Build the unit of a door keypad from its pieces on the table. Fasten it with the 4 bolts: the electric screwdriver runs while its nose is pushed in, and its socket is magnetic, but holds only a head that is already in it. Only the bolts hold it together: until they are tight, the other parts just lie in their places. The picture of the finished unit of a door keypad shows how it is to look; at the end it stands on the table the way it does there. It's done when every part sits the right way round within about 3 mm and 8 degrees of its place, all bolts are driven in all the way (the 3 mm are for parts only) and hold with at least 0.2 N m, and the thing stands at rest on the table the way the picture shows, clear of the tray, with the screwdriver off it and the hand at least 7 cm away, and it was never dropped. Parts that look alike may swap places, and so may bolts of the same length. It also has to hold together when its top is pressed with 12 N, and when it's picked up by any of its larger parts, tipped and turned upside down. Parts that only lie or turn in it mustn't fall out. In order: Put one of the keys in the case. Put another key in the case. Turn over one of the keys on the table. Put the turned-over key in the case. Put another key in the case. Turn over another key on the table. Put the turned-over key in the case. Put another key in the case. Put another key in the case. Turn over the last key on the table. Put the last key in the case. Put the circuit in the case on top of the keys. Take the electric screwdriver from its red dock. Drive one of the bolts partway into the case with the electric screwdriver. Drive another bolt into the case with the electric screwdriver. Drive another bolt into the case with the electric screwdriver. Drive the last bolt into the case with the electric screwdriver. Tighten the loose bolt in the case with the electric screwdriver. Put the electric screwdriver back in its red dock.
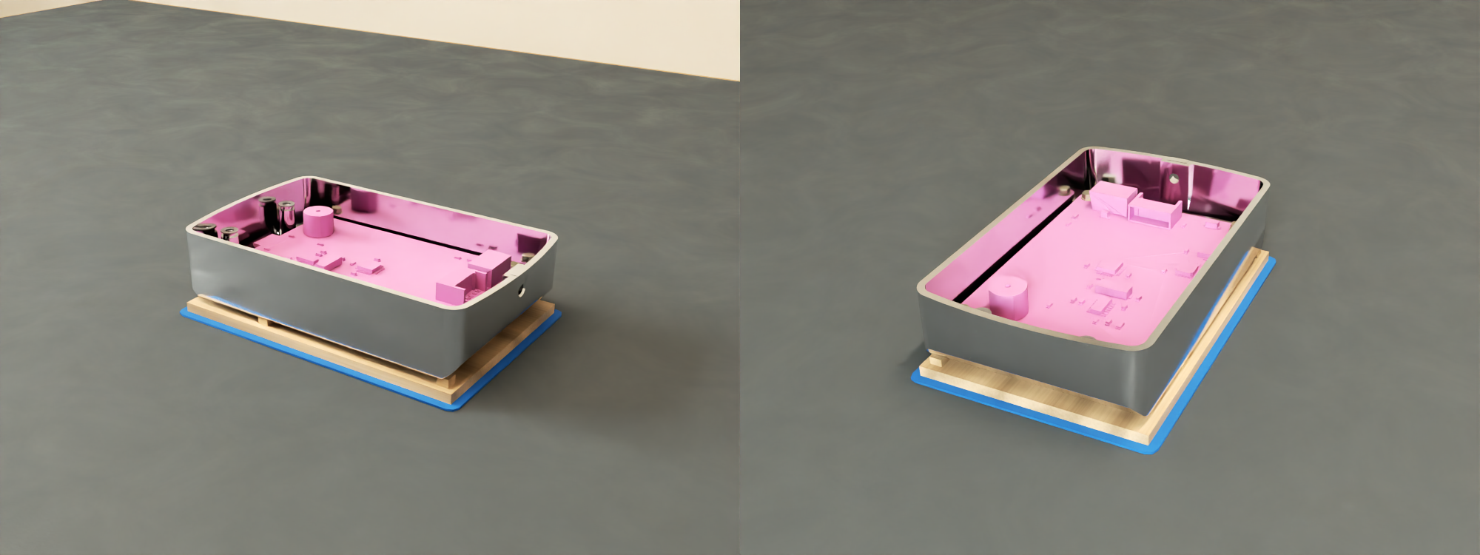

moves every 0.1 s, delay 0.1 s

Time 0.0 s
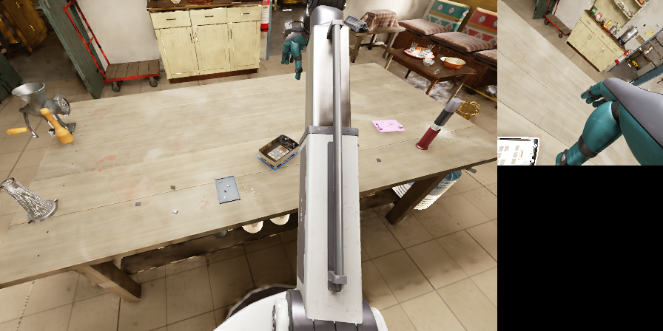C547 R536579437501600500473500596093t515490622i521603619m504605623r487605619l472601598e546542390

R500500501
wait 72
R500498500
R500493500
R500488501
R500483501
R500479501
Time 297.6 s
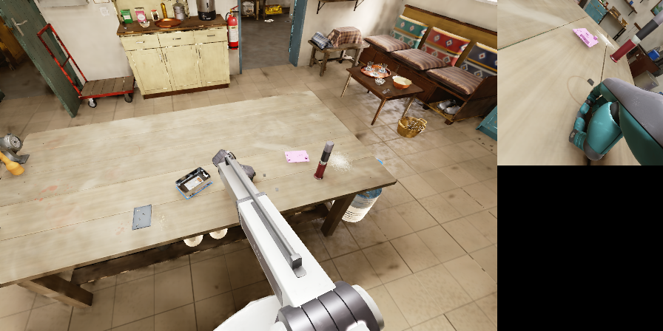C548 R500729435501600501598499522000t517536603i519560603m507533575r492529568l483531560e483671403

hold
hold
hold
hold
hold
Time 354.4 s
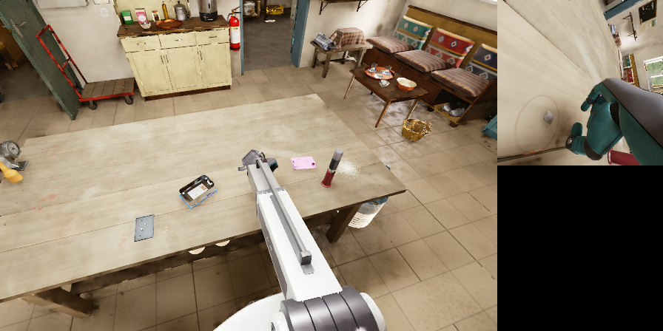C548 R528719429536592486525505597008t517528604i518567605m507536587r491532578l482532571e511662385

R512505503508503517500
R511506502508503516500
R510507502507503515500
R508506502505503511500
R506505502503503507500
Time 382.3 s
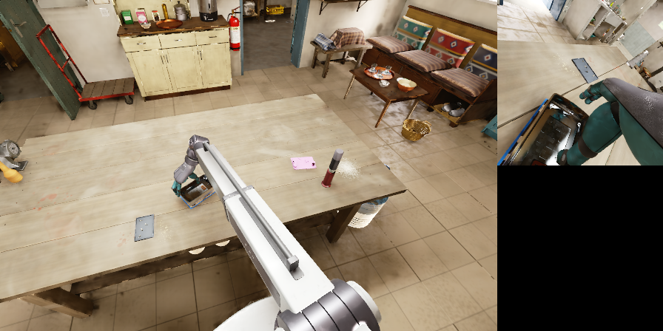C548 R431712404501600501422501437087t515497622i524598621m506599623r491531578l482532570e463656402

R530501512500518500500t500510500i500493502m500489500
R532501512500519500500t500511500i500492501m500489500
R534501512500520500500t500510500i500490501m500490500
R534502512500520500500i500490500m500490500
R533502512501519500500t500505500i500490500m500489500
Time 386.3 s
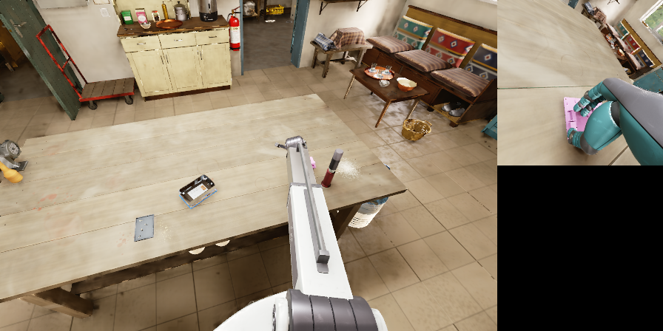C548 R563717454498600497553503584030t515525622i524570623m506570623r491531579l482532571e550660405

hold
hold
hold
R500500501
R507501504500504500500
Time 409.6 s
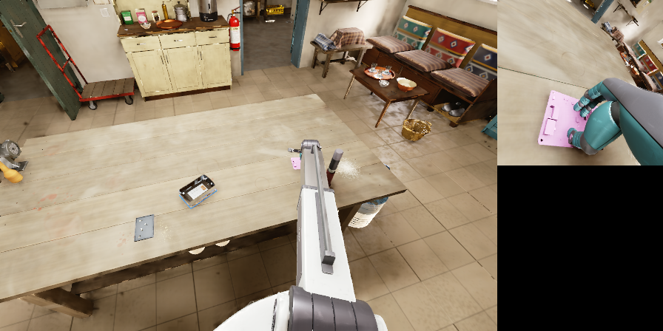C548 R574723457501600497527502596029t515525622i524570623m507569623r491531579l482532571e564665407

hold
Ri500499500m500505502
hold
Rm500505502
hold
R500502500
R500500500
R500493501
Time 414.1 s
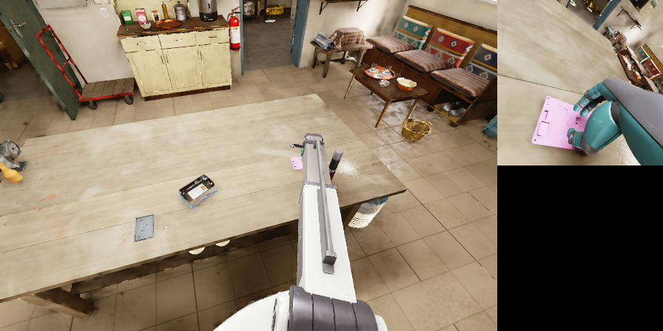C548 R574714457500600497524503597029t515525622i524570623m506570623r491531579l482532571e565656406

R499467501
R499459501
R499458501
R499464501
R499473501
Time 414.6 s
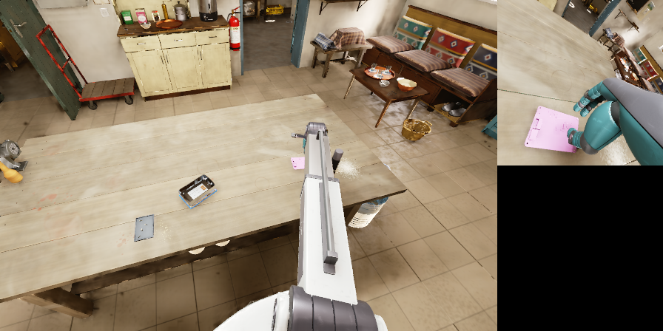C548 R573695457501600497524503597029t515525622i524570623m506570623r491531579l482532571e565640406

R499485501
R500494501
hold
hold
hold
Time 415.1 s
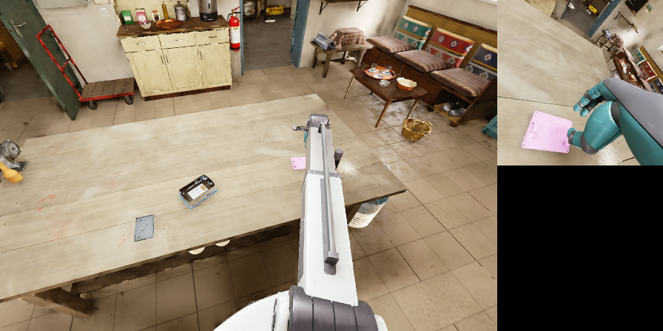C548 R573689457500600497524503597029t515525622i524570623m506570623r491531579l482532571e565636406

hold
B500499500
B499495500
B498489500
B497483500
B496477500
B495471500
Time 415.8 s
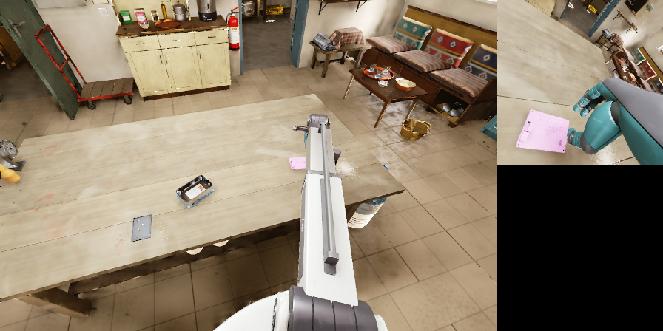C547 R578685460501600497525503597029t515525622i524570623m506570623r491531579l482532571e570632410

B494465500
B494460500
B493456500
B492451500
B491447501
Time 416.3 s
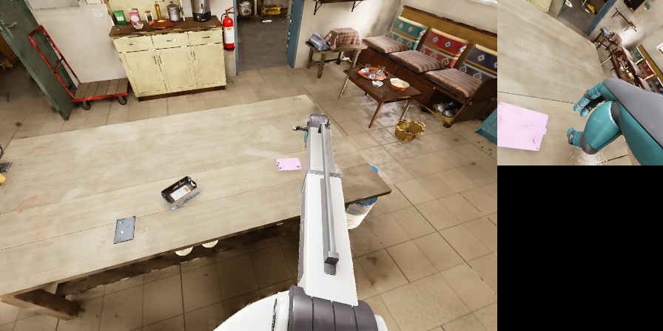C547 R576686463501600497525503597029t515525622i524570623m506570623r491531579l482532571e571633412

B490443501
B490440500
B489437500
B489435500
B489434500
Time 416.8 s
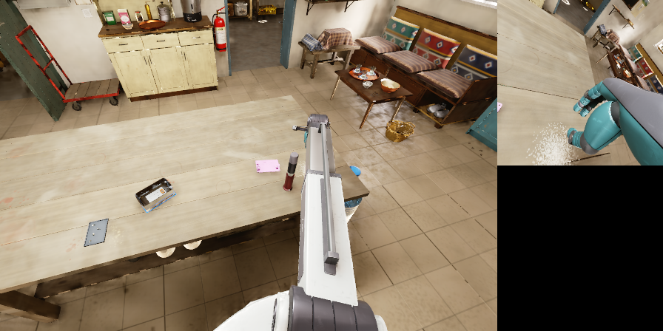C547 R578686464501600497524503597029t515525622i524570623m506570623r491531579l482532571e570633413

B489433500
B488432501
B488431501
B489432500
B489433500
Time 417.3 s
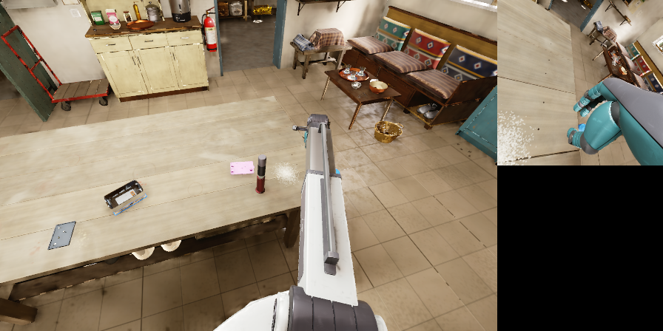C546 R581685464500600497526503596029t515525622i524570623m506570623r491531579l482532571e575632414

B489435500
B489438500
B490441500
B490443501
B491447501
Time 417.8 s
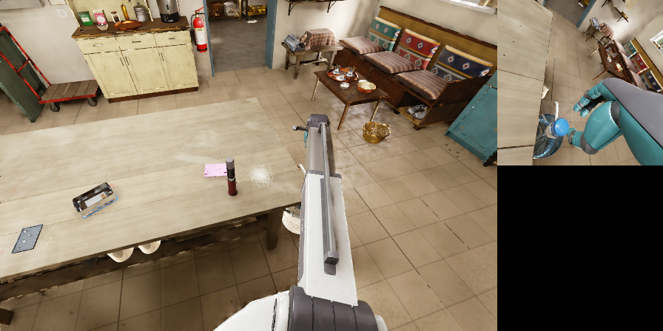C547 R577687462500600497525503597029t515525622i524570623m506570623r491531579l482532571e568634411

B492451500
B493456500
B493460500
B494466500
B495472500
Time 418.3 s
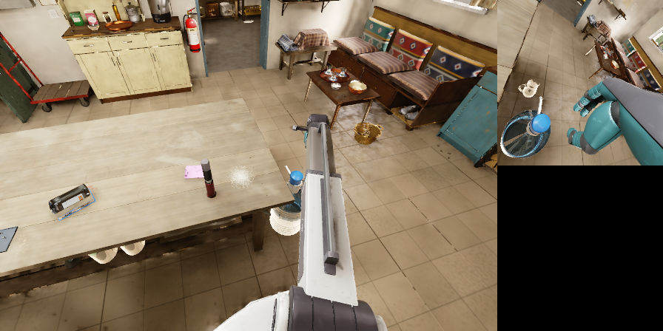C547 R576684467500600497525503597029t515525622i524570623m506570623r491531579l482532571e568631416

B496477500
B497483500
B498489500
hold
hold
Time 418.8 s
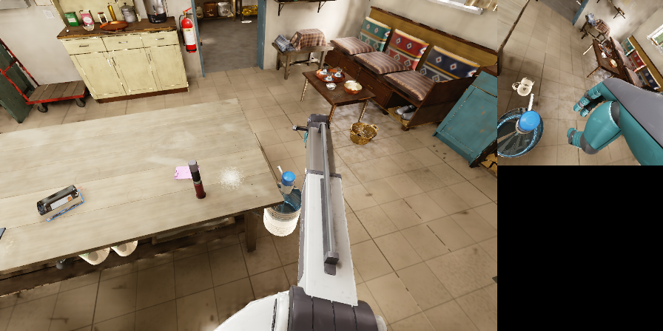C548 R568687458500600497523503597029t515525622i524570623m506570623r491531579l482532571e560634407

hold
hold
hold
hold
hold
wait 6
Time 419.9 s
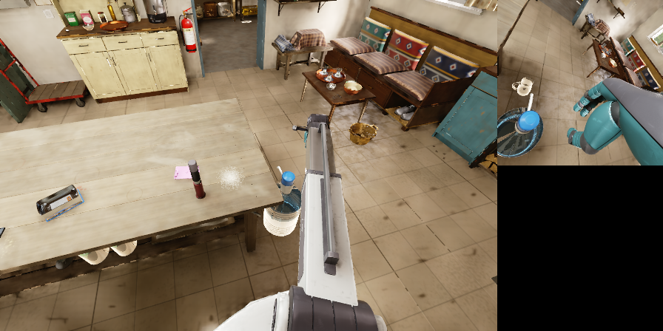C548 R568687458500600497523503597029t515525622i524570623m506570623r491531579l482532571e560634407

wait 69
B500502500
B502508500
B504515500
B506523500
B507531499
B509538499
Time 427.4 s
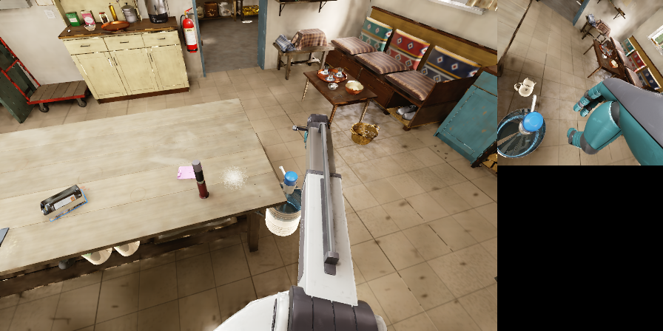C547 R568690465500600497525503597029t515525622i524570623m506570623r491531579l482532571e557637414

B511545499
B512551499
B513557499
B514561499
B515565499
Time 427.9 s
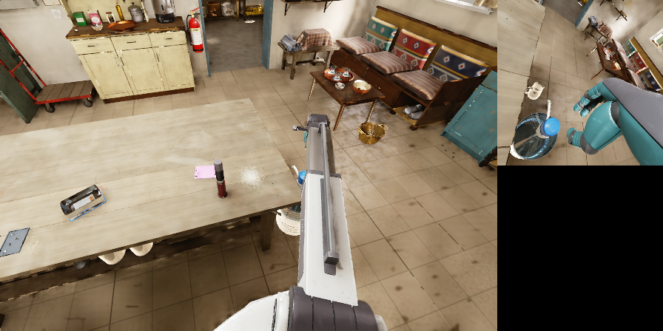C547 R571686460500600497525503597029t515525622i524570623m506570623r491531579l482532571e562633409

B516569499
B517571499
B517572499
B517572499
B517572499
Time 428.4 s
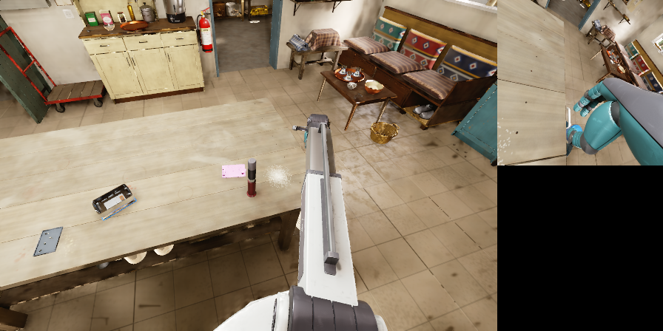C547 R569684463500600497525503597029t515525622i524570623m506570623r491531579l482532571e560631412

B517570499
B516568499
B515565499
B515561499
B514555499
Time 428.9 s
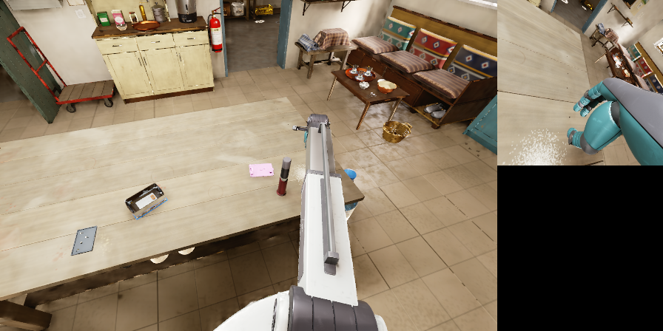C547 R568688462501600497524503597029t515525622i524570623m506570623r491531579l482532571e557635411

B512550499
B510544499
B509538499
B507530499
B505522500
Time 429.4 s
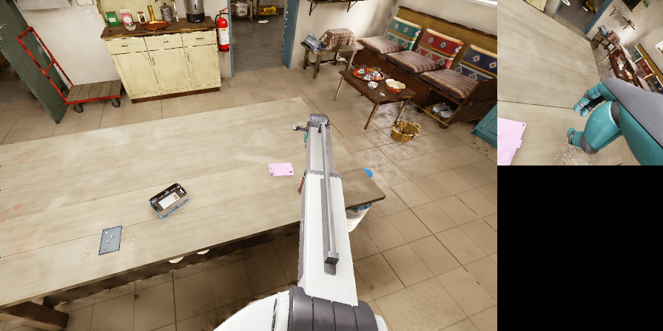C547 R569685462501600497525503597029t515525622i524570623m506570623r491531579l482532571e559632411

B503514500
B502507500
hold
hold
hold
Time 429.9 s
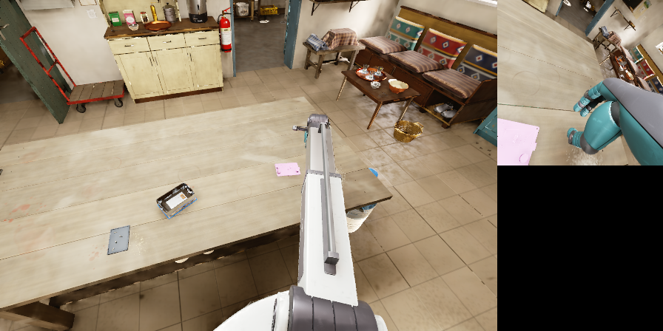C547 R576687463501600497525503597029t515525622i524570623m506570623r491531579l482532571e567634412

hold
hold
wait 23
Rt500501500i500499500m500497499
R499501498500503500500i500501500m500499499
R498502496500506500500t501511497i499495499m500494498r500499497l501500499
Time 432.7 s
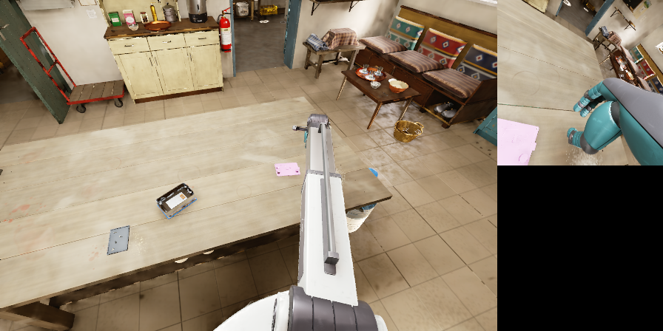C547 R575687463500600497525503597028t515526622i524569623m506569623r491531579l482532571e567634412

R496505492500510500500t503524492i499488498m499488496r500499496l501499497
R495508490501513500500t505534484i498482495m499482493r500499496l502499496
R495512489501516499500t503525488i498485496r500499496l502499496
R495515488501517499500t498480508i501509502m501511504r500501502l500501502
R493518487500517500500l499502504
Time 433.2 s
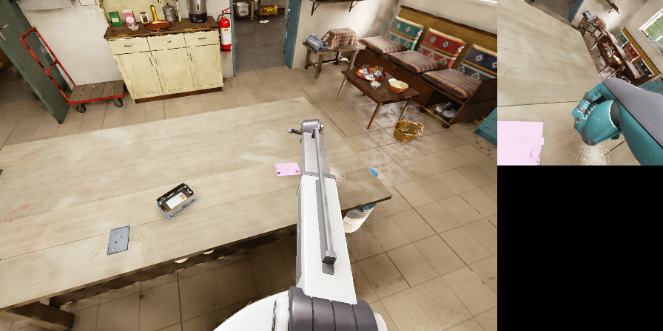C547 R573691458500600498546501589000t517551613i522558621m505553617r492530574l483531566e561637408

R492521487500517500500
R493525487500518499500l500501502
R493527487500518499500
R494529488500517500500l500500501
R495528490500514500500
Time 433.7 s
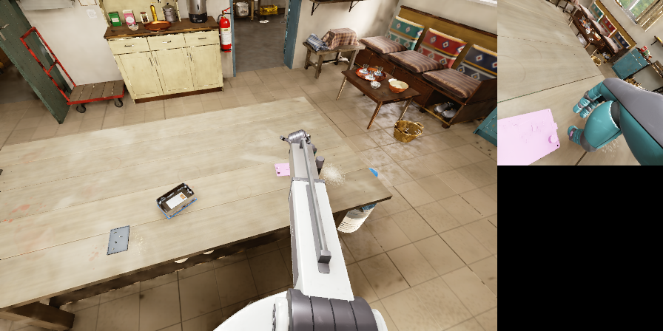C547 R570703451500600499572500570023t515528622i523567623m507567622r492532578l482532570e551647404

R496521493500511499500
R497514496500507499500
hold
R500502500
hold
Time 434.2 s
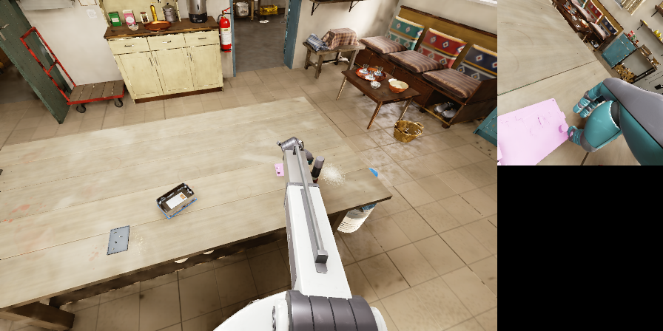C547 R568711448501600500581499559024t515528622i524567623m507567622r492532578l482532570e546655404

R500501500
hold
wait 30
R498502500
R496507500
R494512499500499500500
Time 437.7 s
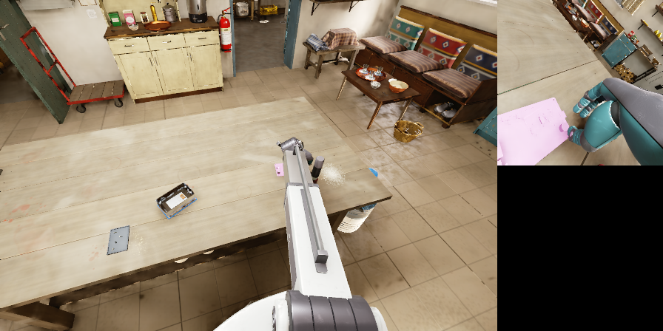C547 R567713448501600500581499559024t515528622i524567623m507567622r492532578l482532570e545656404

R494515499
R496514499500499500500
R498511500
R499508500
R500505501
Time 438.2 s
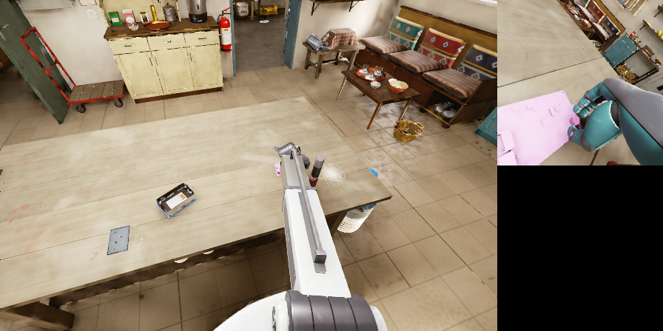C547 R566719447501600500580499560024t515528622i524567623m507567622r492532578l482532570e544662403

R500503501
hold
Rt500502500m500499501
Rt500505500i500498501m500496501
Rt500505500m500495500
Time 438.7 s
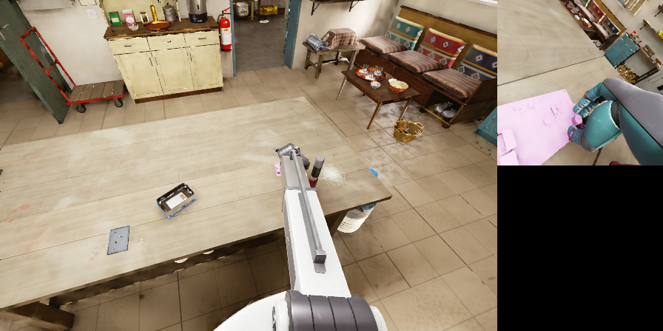C547 R565720448501600500580499560021t515530622i524567623m507566623r492532578l482532570e544663404

Rt500505500i500496500m500494500
Rt500504500i500493499m500494500
Rt500504500m500494500
Rt500499500i500495499m500499500
Ri500495499m500500499
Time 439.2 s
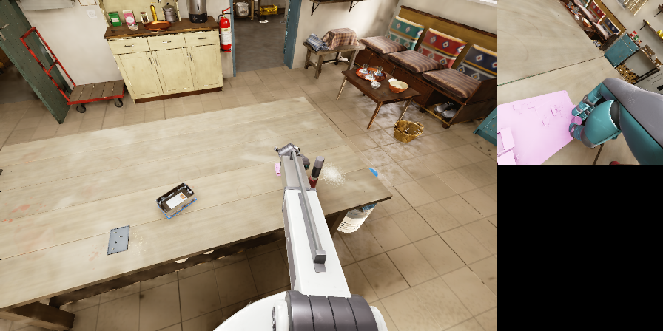C547 R566720448501600500580499560010t515534623i524559622m507560624r492532578l482532570e544662404

hold
Ri500496499
Rt500503499i500499500m500498499
Rt500509497i499498499m499495498r500499498l501500499
Rt501514495i499496498m499493497r500499496l501499496
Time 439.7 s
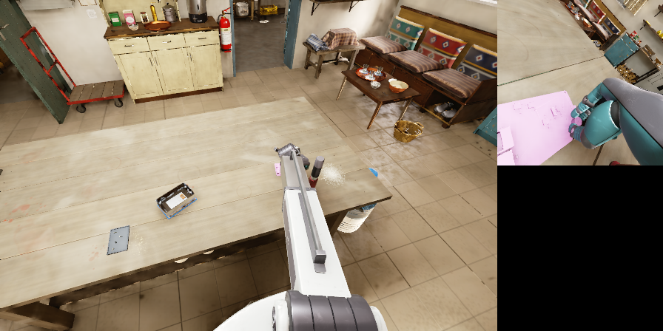C547 R565720448501600500580499560008t515534622i524555621m506560623r492531578l482532570e544663404

Rt501516494i498493498m499492497l502499496
Rt502514495i499494498r500499496l502499496
Rr500499496l502500496
Rm500492496r500499496l501500496
Rt501513495i499496499r500499496l501499496
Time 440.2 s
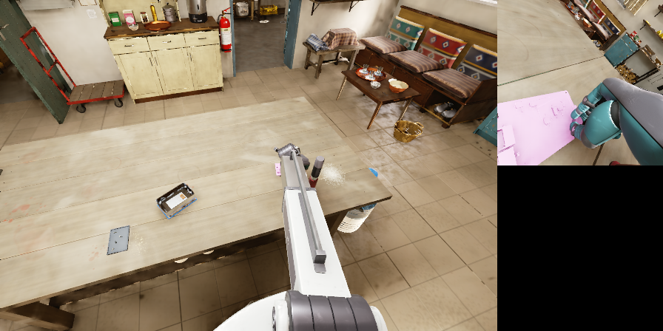C547 R566720448501600500580499560005t515536621i523553621m506559623r492530573l483531564e544663404

Rr500499496l500499496
Rm500492497r500499496
Rr500499496l500500498
Rr500500496l501501498
Rr500500496
Rl500501499
Rr500500497
hold
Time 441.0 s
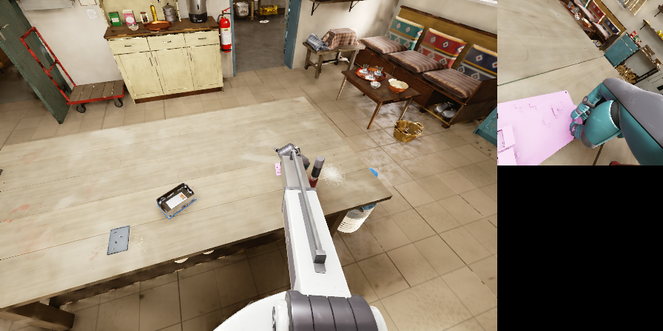C547 R566720448501600500580499560005t515536622i523553621m506559623r492529564l483531556e544663404

hold
Rm500491496
hold
hold
hold
Ri499497499m499491496
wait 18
R500499501
R500498501
R500496501
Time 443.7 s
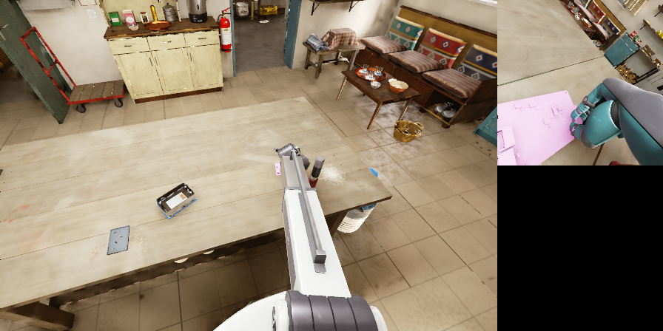C547 R566720448501600500580499560005t515536622i523553621m506559623r492529564l483531556e544662404

R501494500
R497492499
R491491499
R482492497m499490496
R474494495
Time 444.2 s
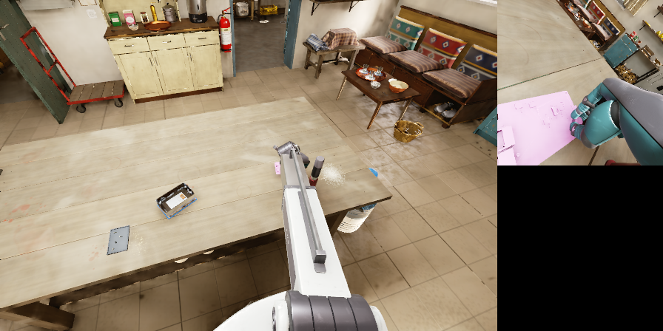C547 R564716447501600500580499560005t515536622i523553621m506559623r492529564l483531556e543659403

R469497494500499500500
R467499494500498501500m500491496
R465500494500496501500
R464500493500493500500t500513495
R465500492500490500500
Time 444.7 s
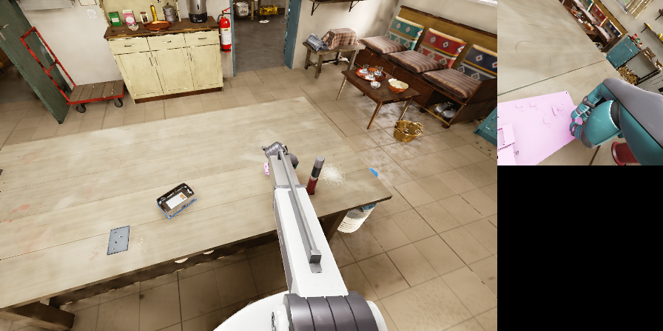C547 R548715444501600500578499562005t515536622i523553621m506559623r492529564l483531556e530658399

R464500491499487501500
R463500491499486501500
R464500491500486500500
R464501491500486500500
R464501492500486501500
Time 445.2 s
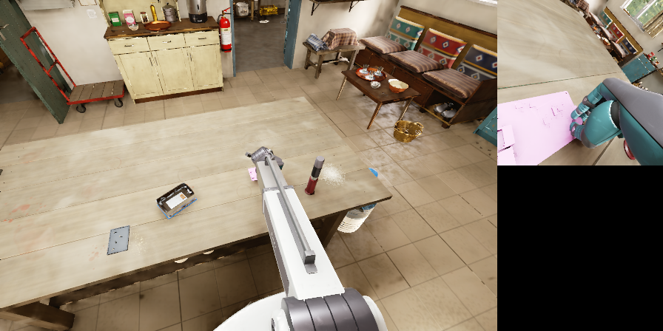C547 R527715439501600500560499580005t515536622i523553621m506559623r492529564l483531556e516658390

R463500492500486501500
R463500491500486501500
R464500491500486501500
R465501492500487501500
R469503493500488500500
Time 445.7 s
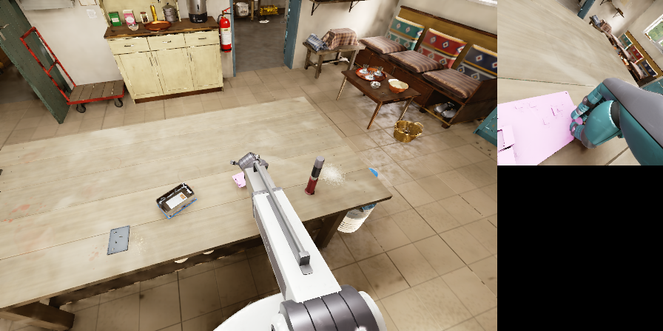C547 R510715435501600500541499591005t515536622i523553621m506559623r492529564l483531556e507658384

R475505495499491500500
R484507497499494501500
R493509499
R499508501500499501500m500490495
R500506501
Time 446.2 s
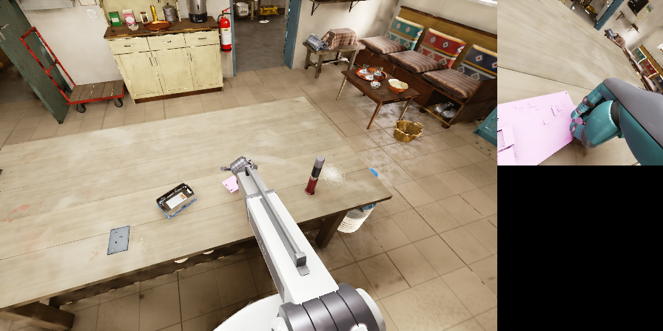C547 R498719432501600500528500596005t515536622i523553621m506559623r492529564l483531556e501661382

R501504501i499498499
hold
R501501501
hold
hold
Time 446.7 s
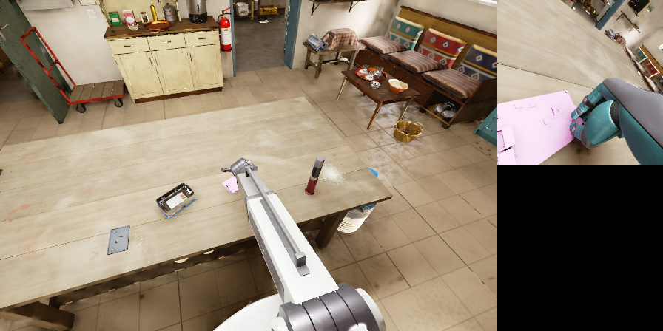C547 R498720433500600500527500596005t515536622i523553621m507559623r492529564l483531556e502662382

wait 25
Rm499489495
hold
hold
hold
hold
hold
Ri500498500
Rt500512496m499490495
Rt500506498i500499500m500495498r500500499
R500501500t500499500i499500500m501500500r500500499
Ri500501500m501501500r499500500
Ri500501500m500501500r499500500
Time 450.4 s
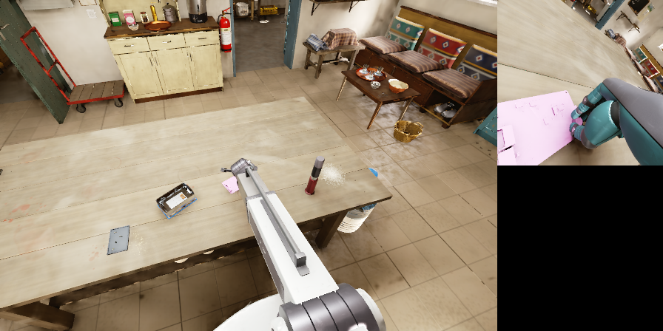C547 R498720432500600500527500596007t515534622i523554621m506560623r492529564l483531556e502662382

Rt500499500r500500499
Rt500498500i500502501m500501500r501500500
Rt500494500i500507502m500505500r500500501l500500501
Rt500491500i500512502m500508500r500500503l500500506
Rt501491500i500510501m500505500r499501509l500500509
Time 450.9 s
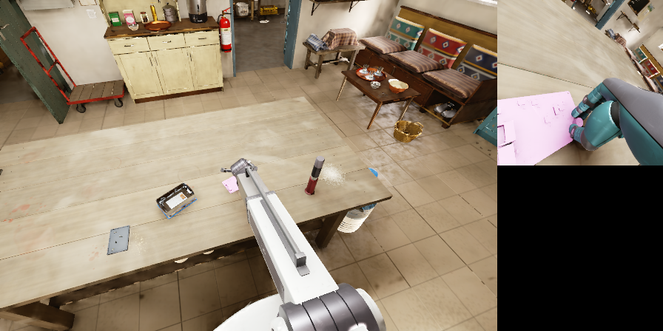C547 R498720432500600500527500596015t515531622i523559622m506564623r492529565l483531557e502662382

Rt501493500m500501499r499501507l500501510
Rm500499500l500501505
Rr500501503l500501504
Rt500500501r500501503
Rt500503501r500501504l500501504
Rt500504499i500498499m500498499r500501502
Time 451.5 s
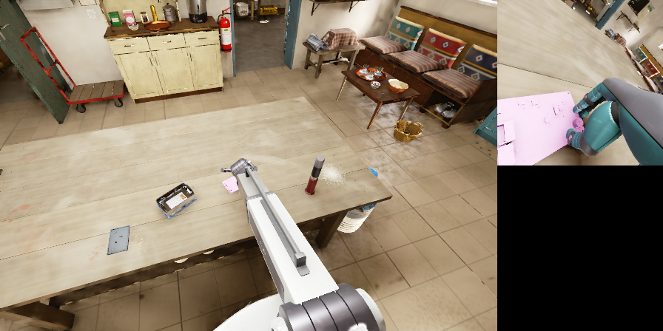C547 R498720432500600500527500596028t515524622i523566623m506567623r492531576l482532568e502662382

R501499501t500511497i500495498m500495498r500500497l501500499
R501498501t500503500i501501500m500501500r499500500l500500501
R501497501r500500501
R500494501m500503501
R500490500i500501500
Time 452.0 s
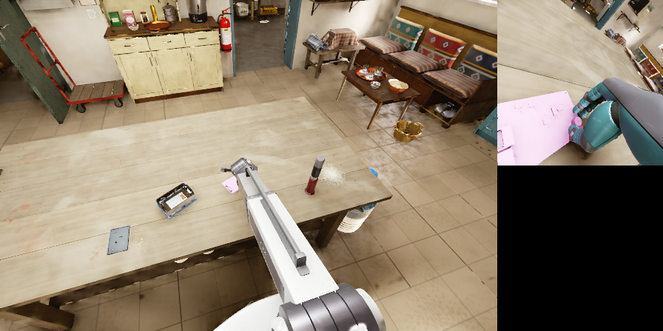C547 R498720432500600500527500596022t515529621i524566623m506566623r491531578l482532569e502661382

R500488500500497500500
R500490501500494500500
R500493502500490500500
R501496501500486500500
R501498500500483500500
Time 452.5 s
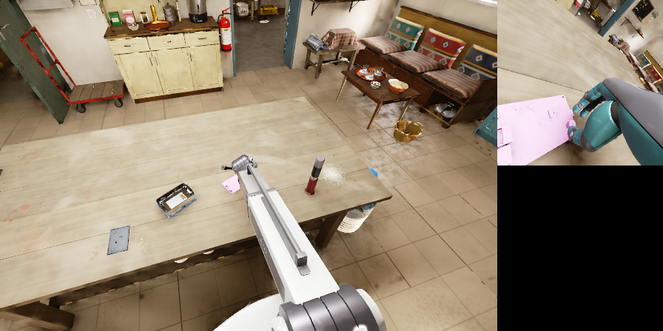C547 R498715433501600500519500598024t515528622i524567623m506567623r492531578l482532570e503657381

R501499500500481500500
R501499501500481500500
R500499501500481501500
R501499500500481501500
R501499500500481500500
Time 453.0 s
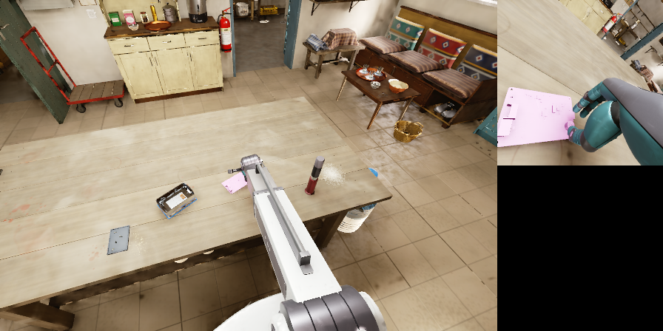C547 R498714432501600500486500599024t515528622i524567623m506567623r492531578l482532570e511656382

R501499500500481500500
R501499501500481500500
R501499501500481501500
R501499501500481501500
R501500500499481500500
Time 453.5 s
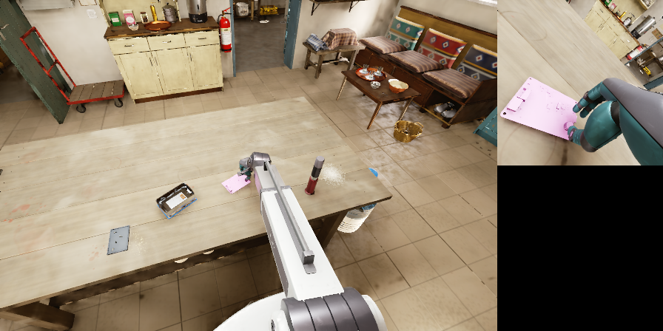C547 R498713432501600500453500588024t515528622i524567623m506567623r492531578l482532570e518656385

R501500500499482500500
R501500500500482500500
R501500500500481501500
R501499500500481501500
R501499501499481500500
